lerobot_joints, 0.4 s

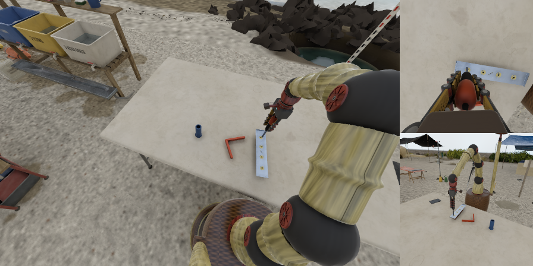R joints 11 12 27 92 0 48 67, 585 -109 168, 1 1 -100, -98 -19 -1, 31. Torso joints 151. Base. Camera 43 201 869, 52 8 -85, 16 -99 0
{"j1.pos": 11.4, "j2.pos": 12.3, "j3.pos": 27.1, "j4.pos": 91.8, "j5.pos": 0.5, "j6.pos": 48.2, "j7.pos": 67.3, "grip.pos": 23, "t1.pos": 151.2, "forward.pos": 0.0, "left.pos": 0.0, "turn_left.pos": 0.0}

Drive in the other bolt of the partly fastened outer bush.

{"j1.pos": 10.2, "j2.pos": 22.4, "j3.pos": 22.6, "j4.pos": 81.4, "j5.pos": -1.4, "j6.pos": 62.9, "j7.pos": 69.6, "grip.pos": 11, "t1.pos": 151.4, "forward.pos": 0.0, "left.pos": 0.0, "turn_left.pos": 0.0}
